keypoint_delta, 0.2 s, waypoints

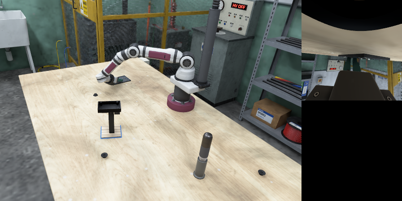R -177 712 1492, 39 43 82, -90 0 43, 6. Camera 728, 3 50 86, 100 -6 0

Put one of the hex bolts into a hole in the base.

R499488499497500502505500498
